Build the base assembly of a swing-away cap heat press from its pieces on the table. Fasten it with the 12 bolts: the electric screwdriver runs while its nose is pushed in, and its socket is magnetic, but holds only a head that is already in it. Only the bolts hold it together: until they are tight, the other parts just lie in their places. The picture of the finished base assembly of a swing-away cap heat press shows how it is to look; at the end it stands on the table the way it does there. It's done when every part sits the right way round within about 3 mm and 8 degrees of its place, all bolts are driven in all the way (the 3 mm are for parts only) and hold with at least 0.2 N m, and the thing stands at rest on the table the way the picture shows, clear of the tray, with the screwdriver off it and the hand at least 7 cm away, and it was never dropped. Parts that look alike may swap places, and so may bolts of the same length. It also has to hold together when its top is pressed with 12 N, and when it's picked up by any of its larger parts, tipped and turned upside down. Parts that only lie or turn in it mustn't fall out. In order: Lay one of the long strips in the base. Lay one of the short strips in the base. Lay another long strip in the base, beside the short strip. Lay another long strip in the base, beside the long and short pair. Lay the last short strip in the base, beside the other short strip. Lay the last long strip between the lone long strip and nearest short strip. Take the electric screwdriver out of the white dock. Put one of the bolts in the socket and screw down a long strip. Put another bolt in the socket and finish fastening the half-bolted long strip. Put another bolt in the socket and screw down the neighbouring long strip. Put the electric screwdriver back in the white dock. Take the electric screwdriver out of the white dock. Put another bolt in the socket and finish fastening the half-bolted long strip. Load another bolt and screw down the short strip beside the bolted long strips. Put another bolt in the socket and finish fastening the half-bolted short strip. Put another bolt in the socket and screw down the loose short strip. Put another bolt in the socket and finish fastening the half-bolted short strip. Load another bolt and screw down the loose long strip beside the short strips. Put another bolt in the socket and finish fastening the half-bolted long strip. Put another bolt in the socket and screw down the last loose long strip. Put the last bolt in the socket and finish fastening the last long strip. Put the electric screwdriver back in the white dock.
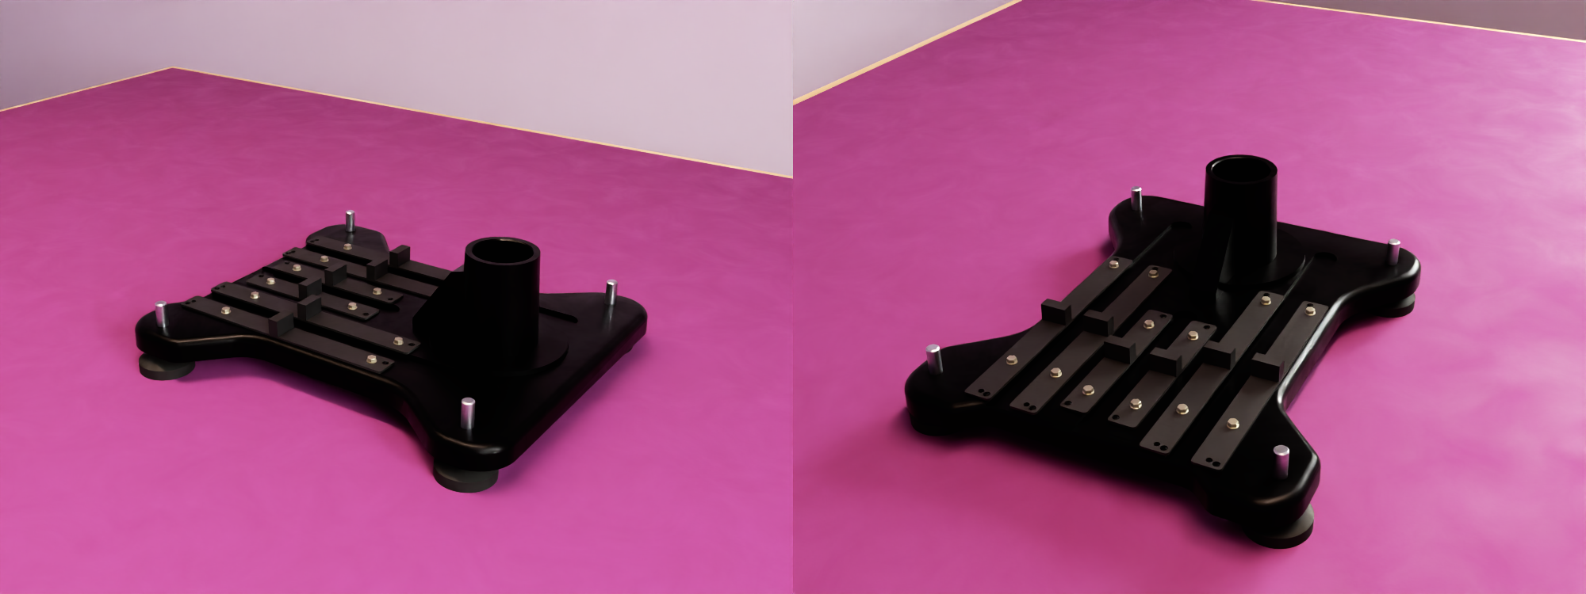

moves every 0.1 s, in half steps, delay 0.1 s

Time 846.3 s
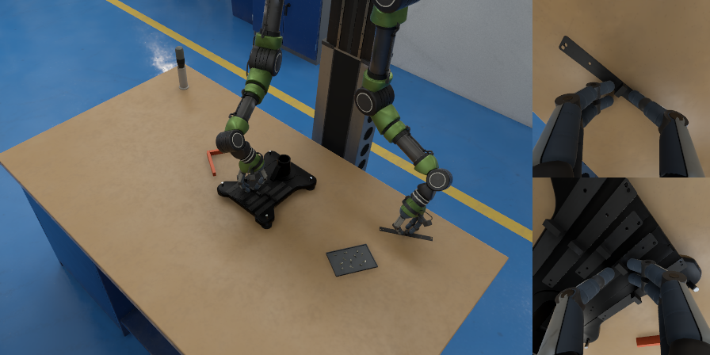C545 R493819552501600498401500484018t500482646i512517647m488517647e503732625 L628828511500600500407500462019t500519645i512483647m488483647e595737579

L502500502t500495500i500506500m500505500
Lt500495500i500506500m500505500
Lt500495500i500506500m500505500
Rt500500501 Lt500495500i500506500m500505500
Ri500501500 Lt500495500i500501500m500505500
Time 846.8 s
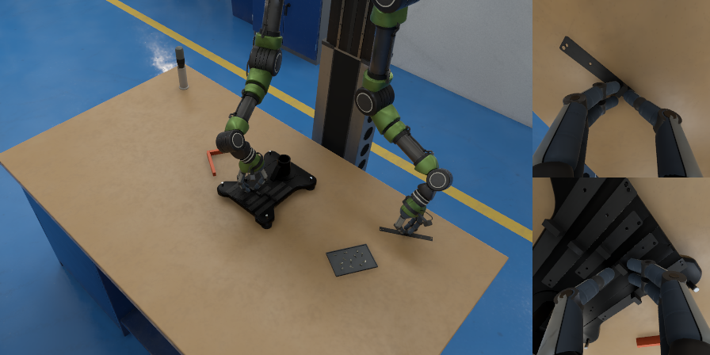C545 R493820552500600498401500484018t500482645i512516647m488517647e503732625 L629828511501600500407500462004t500511645i512490647m488490647e595737579

Lt500499500m500505500
Lt500496498i500505498m500502499
L500500502t500492496i500509496m500504497
Lt500488494i500513495m500507496
Li500512495
Li500512495
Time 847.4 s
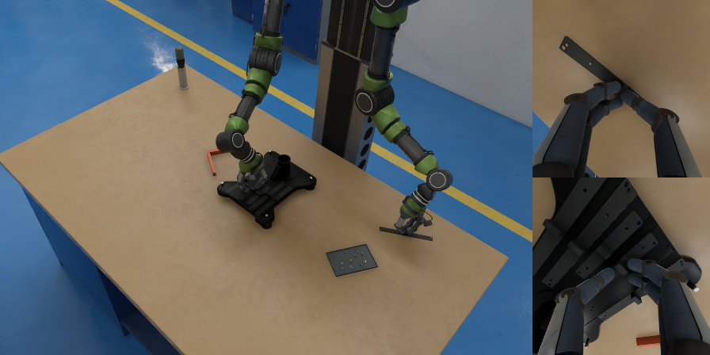C545 R493819552501600498401500484018t500482646i512517647m488517647e503732625 L629828511501600500407500462000t500508645i512491647m488497644e595737579

hold
hold
hold
hold
hold
hold
hold
Rt500500499
hold
hold
hold
Rt500500501
hold
hold
hold
hold
hold
hold
hold
hold
Rt500499500 Li500513495
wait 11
Lt500490496
hold
hold
Li500513494
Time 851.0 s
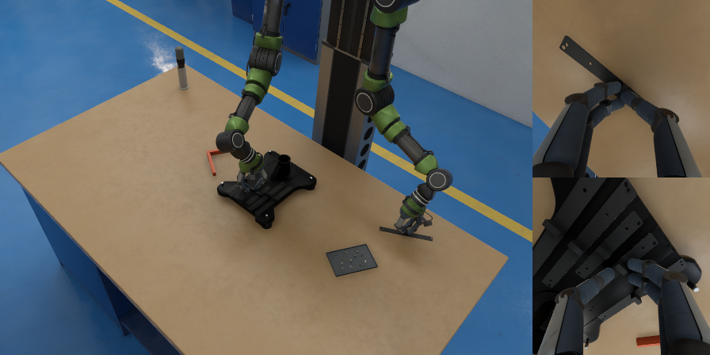C545 R493819552500600498401500484018t500482646i512517646m488517647e503732625 L629828511501600500407500462000t500508645i512492647m488499644e595737579

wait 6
Rt500499501
hold
R500498502 L500498502
R500492502 L498484500
R500482502 L493466495500502502500
R500476502 L480460478500510502500
R497474504t500500499 L461464460502518502500
R495476505 L440474442502528502500
R491480506500500502500 L422482430501534504500
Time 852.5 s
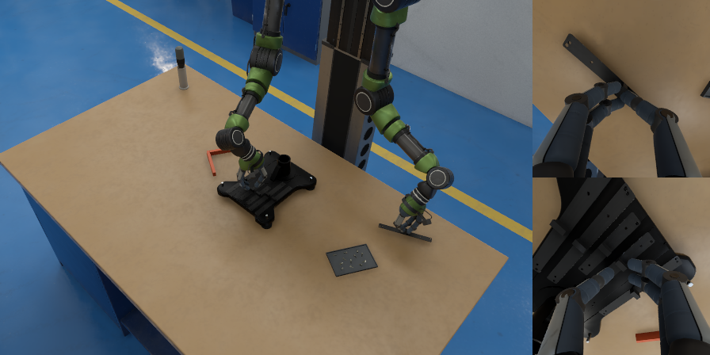C545 R493816552500600498401500484018t500481646i512517646m488517647e504732626 L625823507500600500406500467000t500507645i512491647m488499644e595737579

R486484508498500502500 L406488427501538504500
R481486513497500504500 L397490430501540504500
R475488516497500504500 L390490438501540504500
R468488518497500506500 L386490446501538504500
R461492523497500507500 L382490455504538503500i500514494
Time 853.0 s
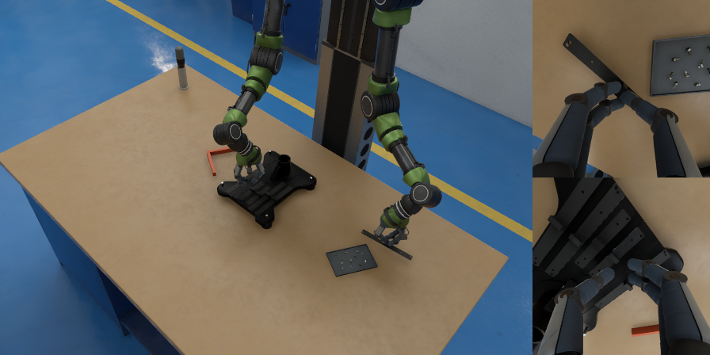C545 R489813553499600497401498484018t500481645i512517646m488517647e504733629 L605820492498600502400498494000t500507645i512492647m488499644e598737569

R454494528496500509500 L379490463504538503500
R447496533496500509500 L375492474504540503500
R440498535496500509500 L375492484502540502500
R439498541496500511500 L373490494502538500500
R439498543496500511500 L374486500502538500500
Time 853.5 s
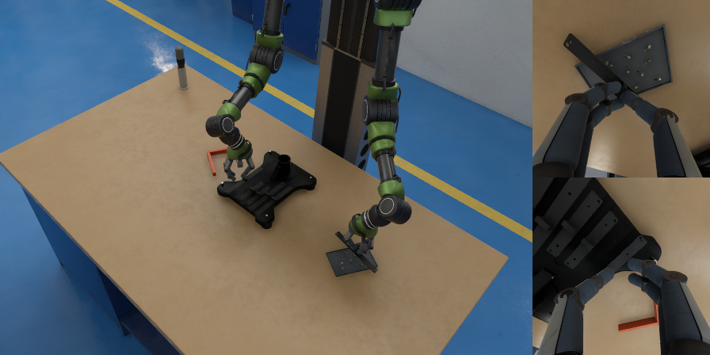C545 R478811559493600494402492484018t500481645i512517646m488517647e504734634 L578819484499600506403497524000t500507645i512492647m488499644e595735558

R440496546495498513500 L372482510502538500500
R440498548495498513500 L373478516502538502500
R438496547495500513500 L374476523500538502500
R438498549498500512500 L375472527500538502500
R438496547498500512500 L378472532497536504500
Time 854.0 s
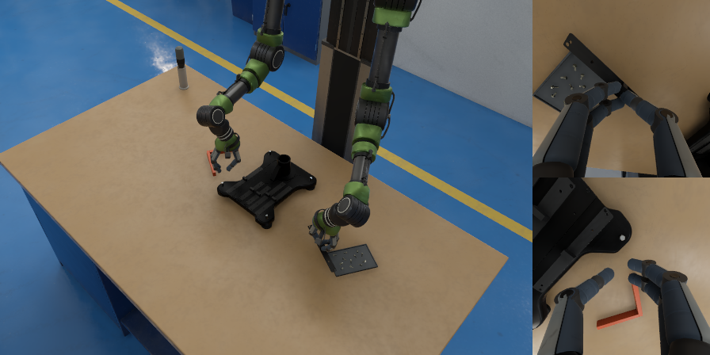C545 R465811569484598490403482484018t500481645i512517646m488517647e505736641 L550815485501600507414497551000t500507645i512492647m488499644e587733552

R440494546498500512500 L381472536497536504500
R443494542498500512500 L384472543497536504500
R446494539498502512500 L383470547497536504500
R447492533496502511500 L388472556497536504500
R447492531496502511500 L390474563495536505500
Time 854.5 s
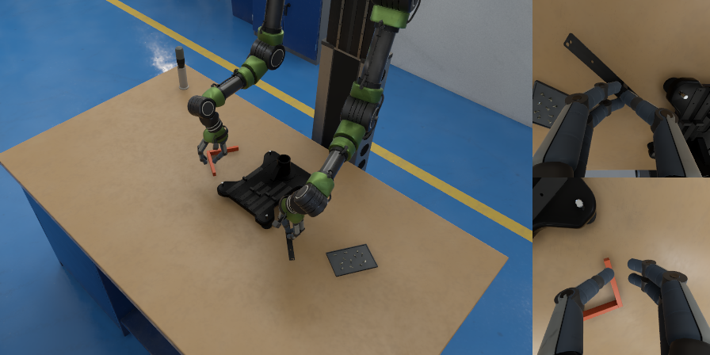C545 R451810578476596488405474485018t500481645i512517646m488517647e506736645 L523809493501600505432498573000t500507645i512492647m488499644e578731550

R448492529496500511500 L398476574495538505500
R450492529496500511500 L405480584495538503500
R450492529496500509500 L417484594497538504500
R452492529496500509500 L427490604497540504500t500491496
R456494526498500510500 L443496615498540502500
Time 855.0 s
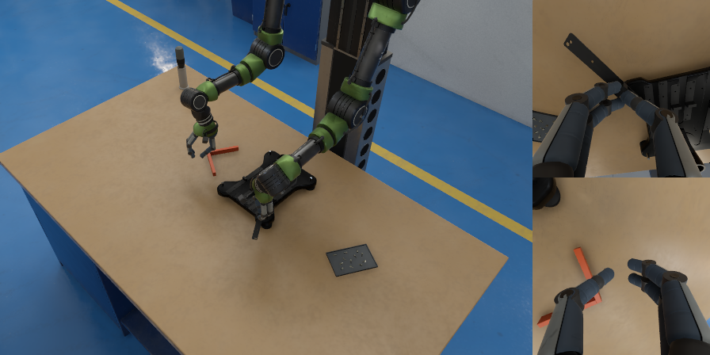C545 R439809584468594485407466486018t500481645i512517646m488517647e505736646 L500805510500600501456499590000t500507645i512492647m488499644e569729553

R465494526498500510500 L456502622500540502500
R472494521499502508500 L472506627500540500500
R478494518 L486512628500542500500
R483496515499500504500 L499514624500540500500
R485496513499500504500 L506516617502538500500
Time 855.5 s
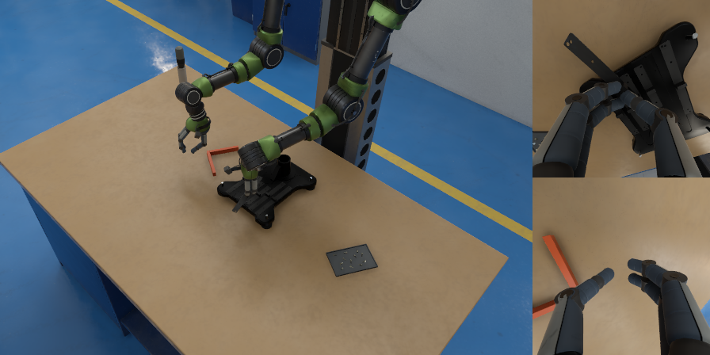C545 R431808589463591484409461487018t500481645i512517646m488517647e505736647 L491805536500600499485501599000t500507645i512492647m488499644e567731562

R490498508 L512518600502534498500
L513520580502528498500
L512524553502518498500
L508528532502510500500
L506522513
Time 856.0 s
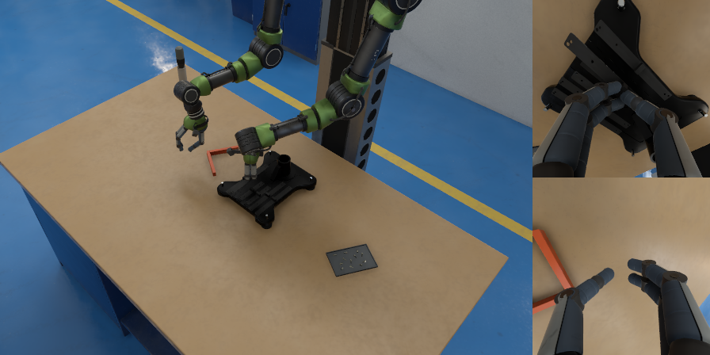C545 R428807591461591483410459487018t500481645i512517646m488517647e504736647 L493810557500600500510500600000t500507645i512492647m488499644e569733569

L503512505
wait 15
Li500514493
hold
hold
hold
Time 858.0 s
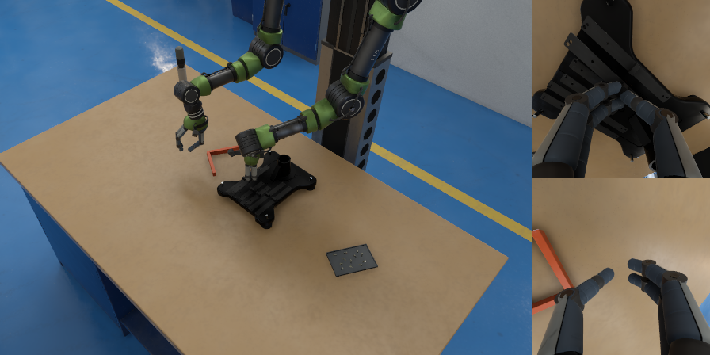C545 R428807591461591483410459487018t500481645i512517646m488517647e504736647 L493813559500600500511500599000t500507645i512492647m488499644e569733569

hold
hold
hold
hold
hold
hold
hold
hold
hold
hold
hold
hold
hold
hold
hold
hold
hold
hold
hold
hold
hold
hold
hold
hold
hold
hold
hold
hold
hold
hold
hold
hold
hold
hold
hold
hold
hold
hold
hold
hold
hold
hold
hold
Lt500492496
hold
hold
Li500514493
hold
hold
hold
hold
hold
hold
hold
hold
hold
hold
hold
hold
hold
hold
hold
hold
hold
hold
hold
hold
hold
hold
hold
hold
hold
hold
hold
hold
hold
hold
hold
hold
hold
hold
hold
hold
hold
hold
hold
hold
hold
Lt500492497
hold
hold
Li500514493
hold
hold
hold
hold
hold
hold
hold
Lt500491496
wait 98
L504504501497498504500
L504508501497496507500
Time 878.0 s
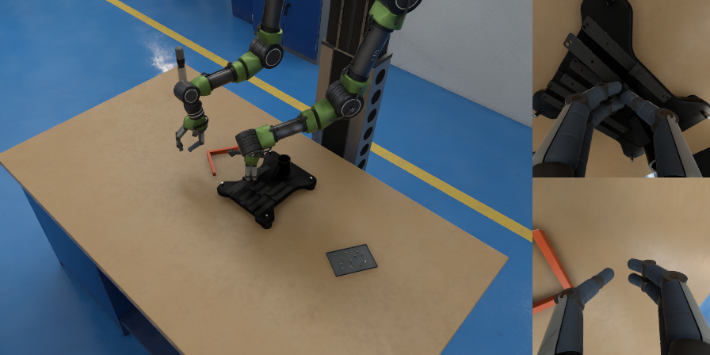C545 R428807591461591483410459487018t500481645i512517646m488517647e504736647 L493813559500600500511500599000t500508645i512492646m488499644e569733569

L506512501494492509500
L504512501494492509500
L504512501
L502512500
L502514500
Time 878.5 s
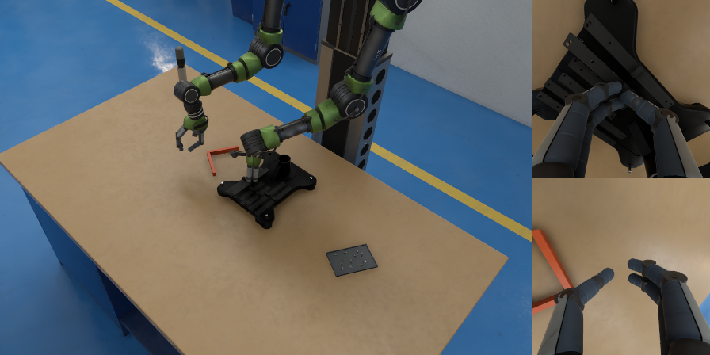C545 R429807591461591483410459487018t500481645i512517646m488517647e504736647 L493816559495600497507504600000t500508645i512492646m488499644e573734571

L502512500
L502510500
L502508500
L502508500
L502506500
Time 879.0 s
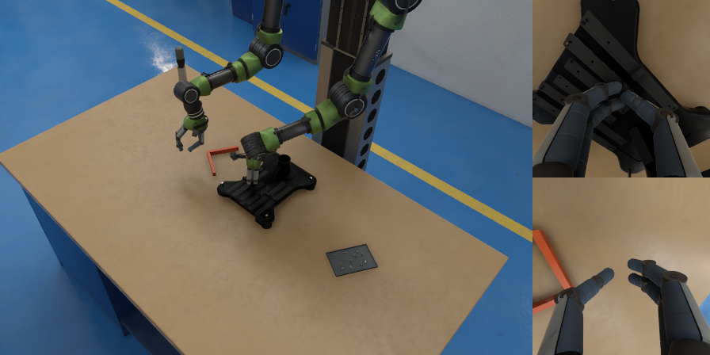C545 R428807591461591483410459487018t500481645i512517646m488517647e504736647 L493819559495600497507504600000t500508645i512492646m488499644e572734571

L502504500
L500502500
L502502500
L502504500
hold
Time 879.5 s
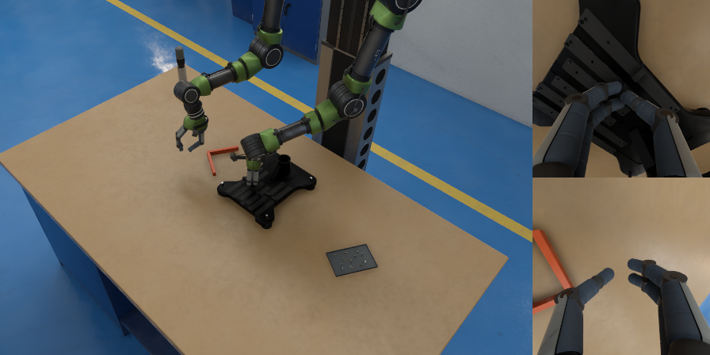C545 R428807591461591483410459487018t500481645i512517646m488517647e504736647 L493820559495600497507504600000t500508645i512492646m488499644e571734570

L502504500t500492497
L502498500
hold
Lt500492496i500509497
hold
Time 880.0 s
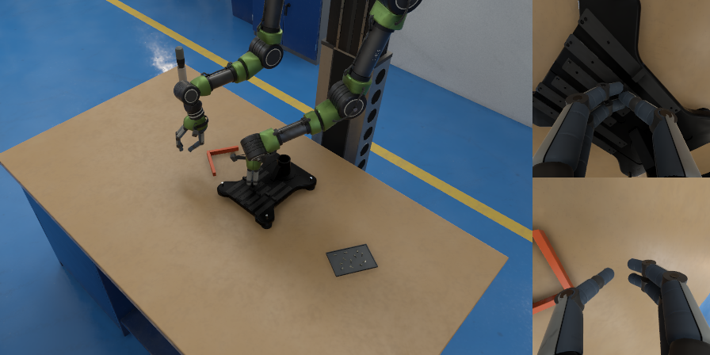C545 R428807591461591483410459487018t500481645i512517646m488517647e504736647 L493820559495600497507504600000t500505644i512494645m488500643e571734570

hold
hold
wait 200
Lt500497498i500504498m500497501
Lt500506501i500496500m500489503
Lt500513502i500490500m500484503
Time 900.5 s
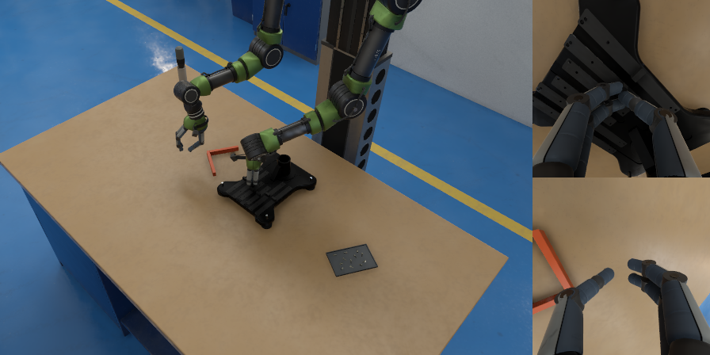C545 R428807591461591483410459487018t500481645i512517646m488517647e504736647 L493820559495600497507504600000t500505643i512494646m488500643e571734570

Lt500514503i500488501m500485503
Lt500510501
Lt500507501i500496501
Li500499500
hold
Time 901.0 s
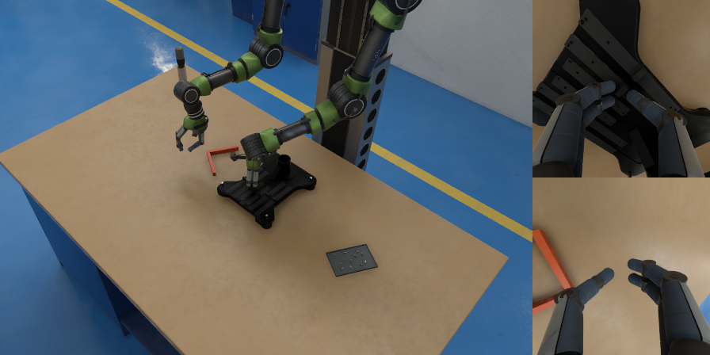C545 R428807591461591483410459487018t500481645i512517646m488517647e504736647 L493819559495600497507504600017t500518645i512483647m488484647e571734570

hold
hold
hold
hold
hold
hold
hold
Lt500502501
hold
hold
hold
hold
hold
hold
Lt500502502
hold
hold
Lt500503501
hold
Lt500503500
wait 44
Lt500502501
hold
hold
Lt500502500
hold
hold
hold
hold
hold
Lt500502501
hold
hold
hold
hold
hold
hold
hold
hold
hold
hold
hold
Lt500501502
hold
hold
Lt500502501
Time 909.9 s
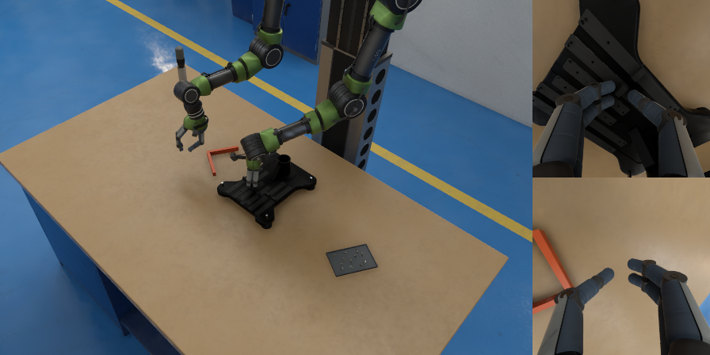C545 R428807591461591483410459487018t500481645i512517646m488517647e504736647 L493819559495600497507503600018t500518646i512483647m488483647e571734570

Lt500502500
hold
hold
Lt500502500
L502502500
Lt500502500
hold
hold
hold
Lt500502501
hold
hold
hold
hold
hold
hold
hold
hold
hold
hold
hold
Lt500502501
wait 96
Lt500503500
hold
hold
hold
Lt500502501
hold
Lt500501501
hold
R501498504 Lt500501501
R500498522502496500500
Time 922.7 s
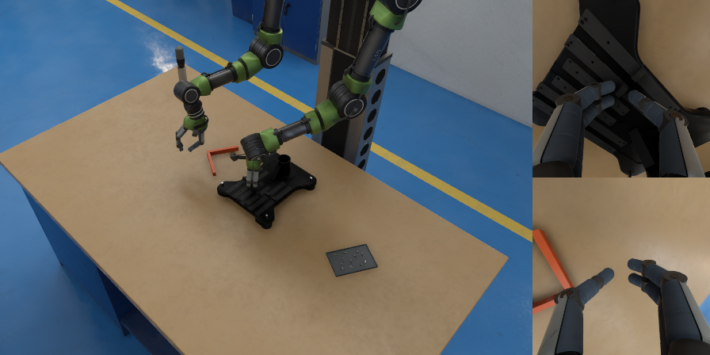C545 R428807591461591483410459487018t500481645i512517646m488517647e504736647 L493819559495600497507503600018t500519645i512483647m488483647e571734570

R496496544504490499500
R492496572506484499500 Lt500501501
R491496590506480499500t500495500i500505500m500506500
R488496604508478500500t500486500i500514500m500514500
R489496610508478500500t500479500i500521500m500522500
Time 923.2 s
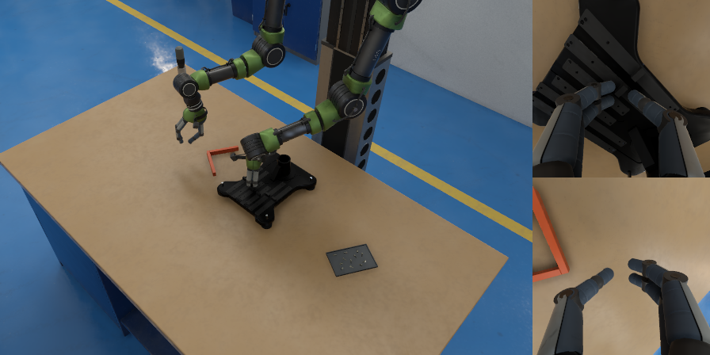C545 R427807604464591482411460477022t500479645i512519647m488519647e506737650 L493819559495600497507503600018t500518646i512483647m488483647e571734570

R489494612510478500500t500474500i500526500m500526500
R491492612510478502500t500473500i500528500m500528500
R491492612510478500500t500472500i500529500m500528500
R489492612510478500500t500472500i500529500m500529500
R489492612513478498500t500482500i500518500m500518500
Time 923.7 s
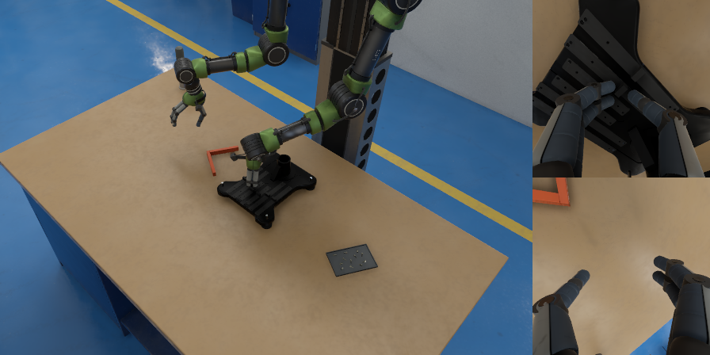C545 R424806629467593482417462460098t500442646i512557648m488557648e511737653 L493819559495600497507503600018t500518646i512483647m488483647e571734570

R491492610513478498500t500490500i500512499m500513499
R489490610513478496500t500495499
R489488610511478496500m500503499
R487486610511478494500 Lt500501500
R489484610512478492500t500499500
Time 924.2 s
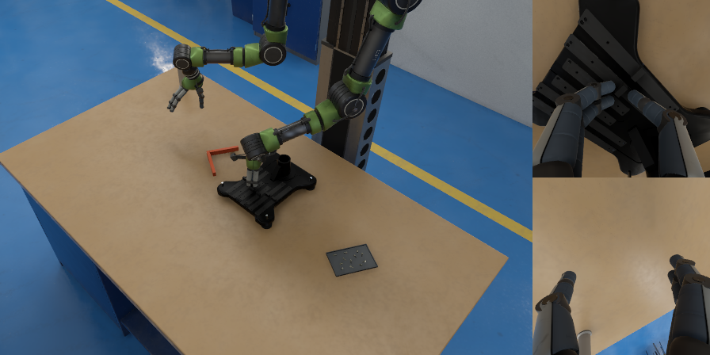C545 R422804653473595483424468443126t500425645i512574647m488574647e510737654 L493819559495600497507503600018t500518646i512483647m488483647e571734570

R489482610514478492500
R492480608514480492500
R492478608514480492500
R494474607512480490500
R494472607512480488500
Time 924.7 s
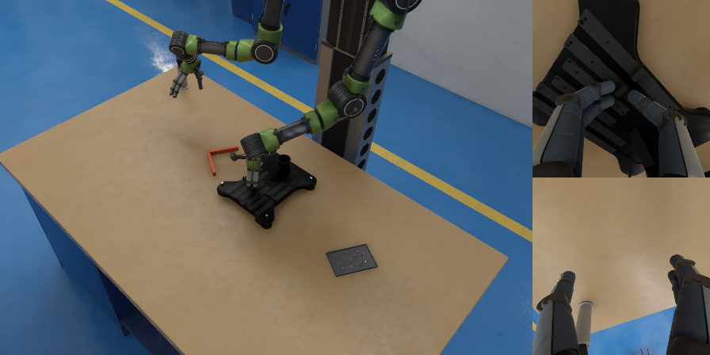C545 R420800677481597487433478429126t500425645i512574647m488574646e504736656 L493819559495600497507503600018t500518645i512483647m488483647e571734570

R494472605512480488500
R494472605514480488500
R495474603514480488500
R493476602512482488500
R493480599510484488500
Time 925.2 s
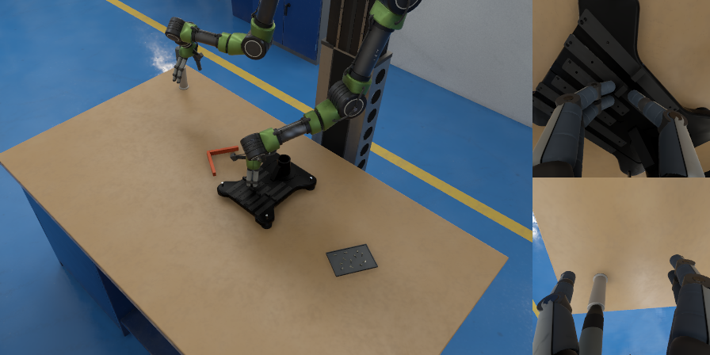C545 R419795701492599494443490418126t500425645i512574647m488574646e496735661 L493819559495600497507503600018t500518645i512483647m488483647e571734570

R494484586510486490500
R494488572508488491500
R495492556507490493500
R498494542505492495500
hold
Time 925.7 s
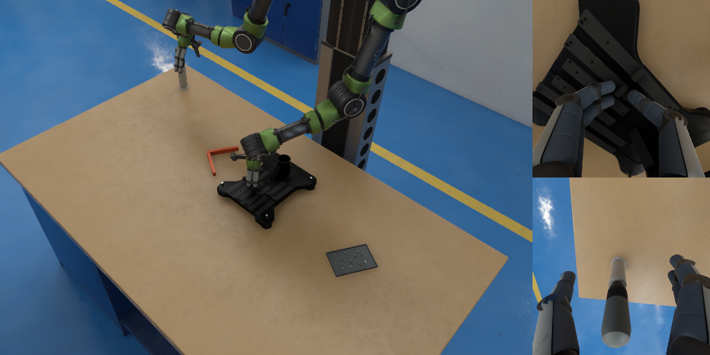C545 R417792718500600499452499413126t500425645i512574647m488574646e488732667 L493819559495600497507503600018t500518645i512483647m488483647e571734570

R502498511 Lt500501501
hold
hold
hold
hold
hold
hold
hold
hold
hold
Lt500501500
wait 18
Lt500501501
hold
hold
hold
hold
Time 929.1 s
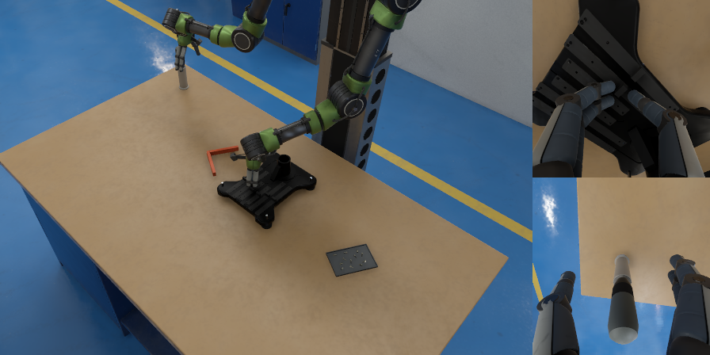C545 R417792720500600500453500412126t500425645i512574647m488574646e486732668 L493819559495600497507503600018t500518646i512483647m488483647e571734570

hold
hold
hold
hold
Lt500501500
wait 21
Lt500501501
hold
hold
hold
hold
hold
hold
hold
hold
hold
hold
hold
Lt500502500
hold
hold
hold
hold
hold
hold
R498498502t500509500i500492500m500491500 Lt500501501
R487500506t500512500i500488500m500488500
R478502510t500511500i500489500m500488500
R469510514t500511500i500489500m500489500
R464518518t500511500i500489500m500489500
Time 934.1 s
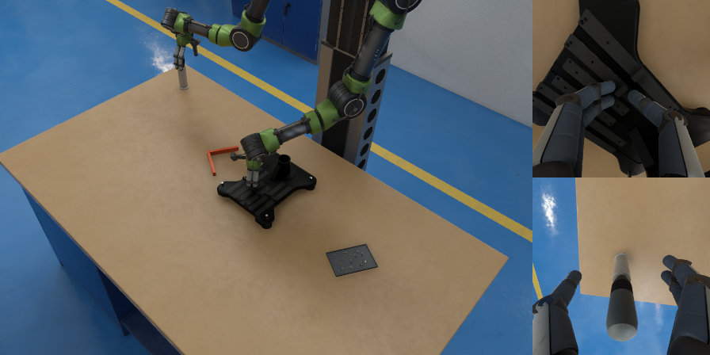C545 R415792721501600500453500412110t500435646i512563647m488563647e484731669 L493819559495600497507503600018t500518646i512483647m488483647e571734570

R462524519t500511500i500489500m500488500
R466528518t500510500i500489500m500489500
R473526513t500510500i500490500m500490500
R482522511t500506500i500495500m500495500 Lt500501500
R491516506t500517498i500488499m500488499
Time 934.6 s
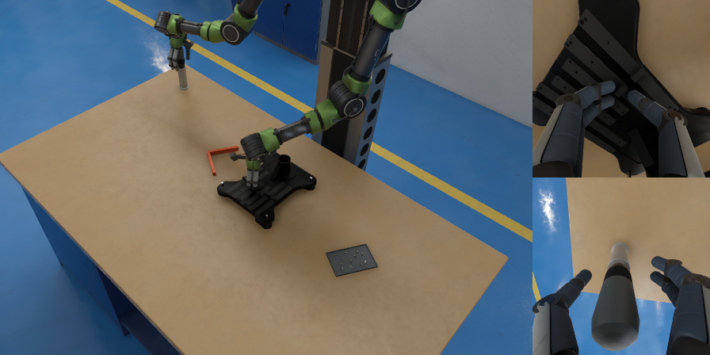C545 R407798725501600500453500412080t500450646i512548647m488547647e475726673 L493819559495600497507503600018t500518646i512483647m488483647e571734570

R495508505t500527495i500479497m500479497
Rt500529494i500476497m500476497
Rt500493501i500503501m500504501
Rt500484503m500512502
Rt500479503i500514502
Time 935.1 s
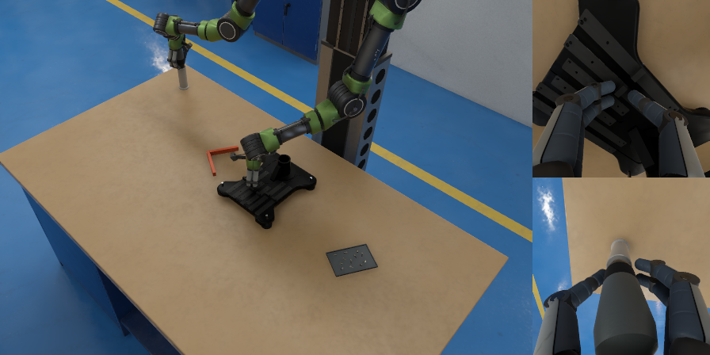C545 R405800726501600500453500412036t500474643i512527645m488526645e473725675 L493819559495600497507503600018t500518645i512483647m488483647e571734570

R502498498t500491501 Lt500501501
Rt500499500
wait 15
Lt500501500
hold
hold
hold
hold
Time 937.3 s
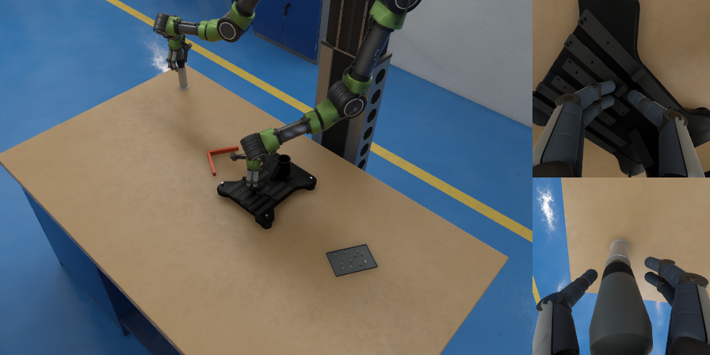C545 R405800726500600500453500412066t500457646i512540647m488541647e473725674 L493819559495600497507503600018t500518646i512483647m488483647e571734570

hold
hold
hold
hold
hold
Lt500501501
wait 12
Lt500501500
hold
hold
hold
hold
hold
hold
hold
hold
hold
hold
Lt500501501
hold
hold
hold
hold
hold
hold
hold
hold
hold
R504498499t500505500i500496500m500495500
R507498497 Lt500501500
R509498498
R507500497t500506499i500495499m500495499
R504502499t500513497i500489498m500490498
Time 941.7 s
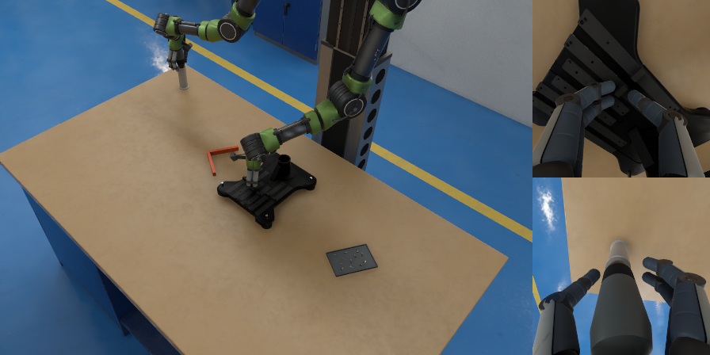C545 R405800726500600500453500412058t500462646i512537647m488537647e473725674 L493819559495600497507503600018t500518645i512483647m488483647e571734570

R504506501t500501500i500499500m500501500
R502508500t500497501m500503501
R502508500i500505501m500505501
Ri500503500
R504506499
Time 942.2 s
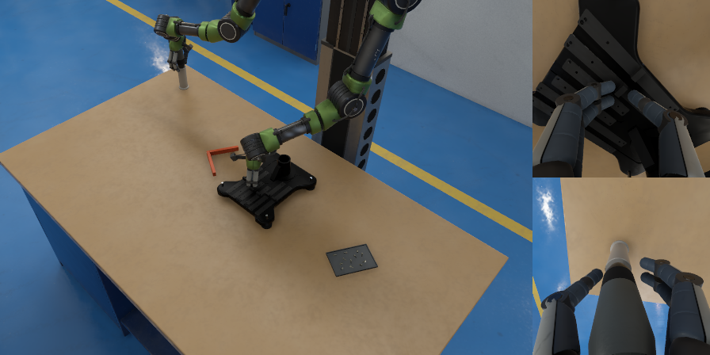C545 R406802726500600500453500412053t500464646i512534647m488535647e473725674 L493819559495600497507503600018t500518645i512483647m488483647e571734570

R504508499
hold
R504506499
R504504499
hold
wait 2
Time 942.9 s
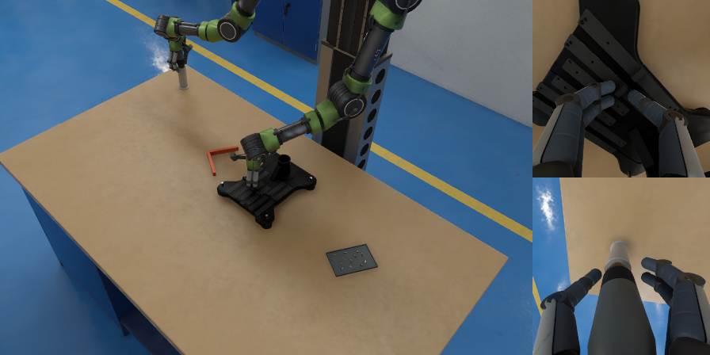C545 R405802726500600500453500412055t500463646i512536646m488536647e473725674 L493819559495600497507503600018t500518645i512483647m488483647e571734570

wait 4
Lt500500501
hold
hold
hold
Rt500505500i500495500m500495500
hold
Rt500505500i500495500m500495500 Lt500501500
Rt500506500i500495500m500495500
Rt500506500i500495500m500495500
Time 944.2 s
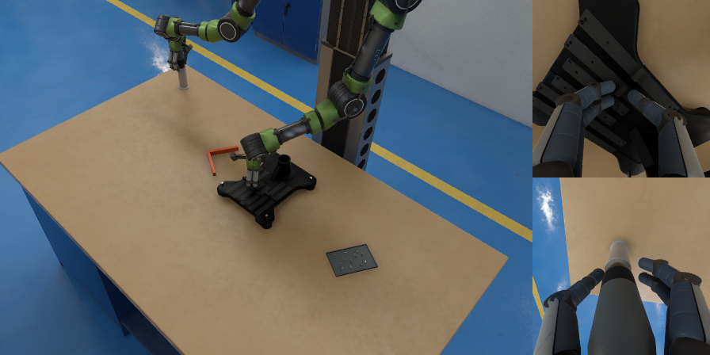C545 R405802726500600500453500412046t500468646i512531647m488531647e473725674 L493819559495600497507503600018t500518646i512483647m488483647e571734570

Rt500506500i500495500m500495500
Rt500500499i500495500m500495500
Ri500495500m500495500
Ri500495500m500495500
Ri500495500m500495500
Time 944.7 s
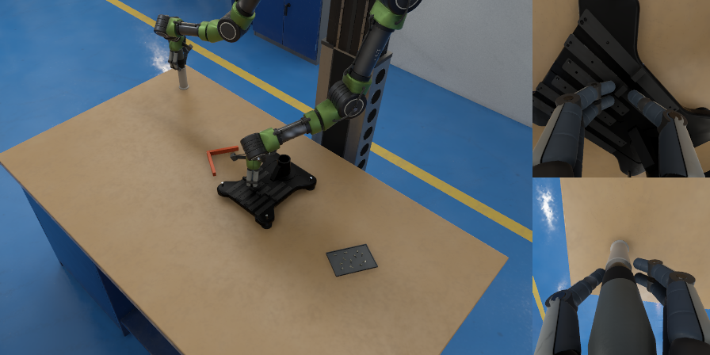C545 R406802726500600500453500412037t500470646i512525647m488525647e473725674 L493819559495600497507503600018t500518645i512483647m488483647e571734570

Ri500495500m500495500
Ri500495500m500495500
Ri500495500m500495500
Ri500495500m500495500
Ri500500499m500495500
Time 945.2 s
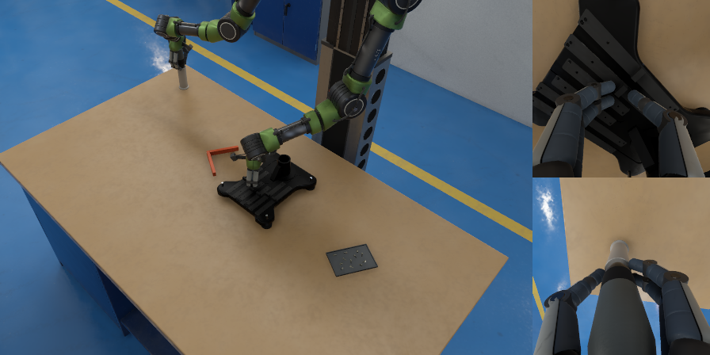C545 R405802726500600500453500412030t500470645i512518647m488517647e473725674 L493819559495600497507503600018t500518646i512483647m488483647e571734570

Ri500499499m500499499
Rt500506499i500495498m500496498
hold
Rm500497499
Rm500497499
Rt500504499i500496499m500496499
Rt500505499i500495499
Rt500506499i500494499m500495499
Rt500507499
Rt500508498i500493498m500494498
R506504499t500509498i500492498m500493498
R506500499t500510497i500491497m500492497
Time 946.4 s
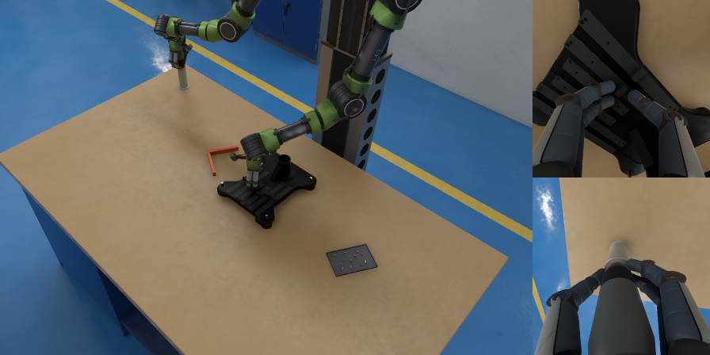C545 R405802725500600500453500412024t500473645i512515646m488514646e473725674 L493819559495600497507503600018t500518646i512483647m488483647e571734570

R506492499m500491497
R506482499t500511497i500490497m500490497
R504466499t500512496
R504452499t500513496i500489496m500489496
R502436500t500514496i500488496m500489496
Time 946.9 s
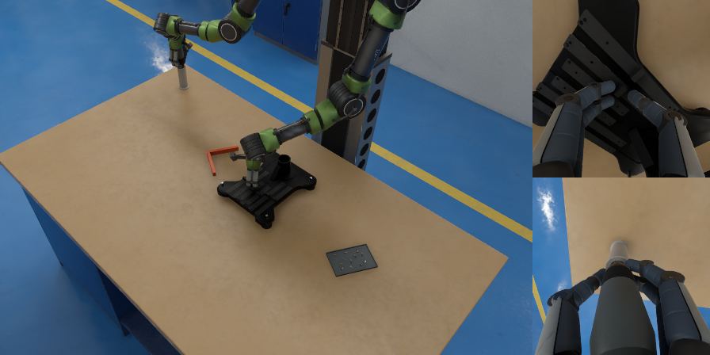C545 R406799725500600500453500412021t500475644i512514646m488513646e474726674 L493819559495600497507503600018t500518645i512483647m488483647e571734570

R502428500
R502422500t500515495i500487495m500488495
R502422500t500516495i500486495m500487495
R502424500t500517494
R502428500t500518494i500485494m500486494
